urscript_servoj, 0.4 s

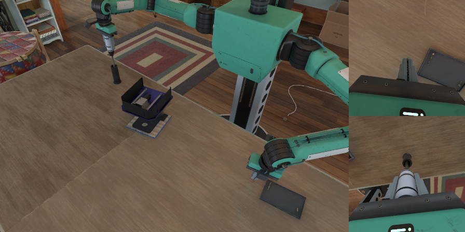R joints 93 92 -79 102 -87 104 10, 436 -609 237, 0 0 -100, 0 -100 0, 36. L joints 79 65 -89 105 96 -79 57, 527 334 62, -9 -20 -97, -32 93 -16, 2. Torso joints 553. Base. Camera 1095 444 883, -52 -48 -70, -66 75 -2
servoj([1.6179, 1.6036, -1.3706, 1.7717, -1.5215, 1.8086, 0.1714]) # right
rq_move(171) # right
servoj([1.3801, 1.1299, -1.5598, 1.8406, 1.6704, -1.3768, 0.9964]) # left
rq_move(251) # left
set_torso([0.553])
set_base([0.000, 0.000, 0.0000])

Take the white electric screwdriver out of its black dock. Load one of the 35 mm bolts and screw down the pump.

servoj([1.6862, 1.5298, -1.2688, 1.7569, -1.4833, 1.9745, 0.2601]) # right
rq_move(194) # right
servoj([1.3183, 1.0342, -1.4772, 1.7870, 2.0176, -1.2829, 1.2203]) # left
rq_move(254) # left
set_torso([0.556])
set_base([0.000, 0.000, 0.0001])
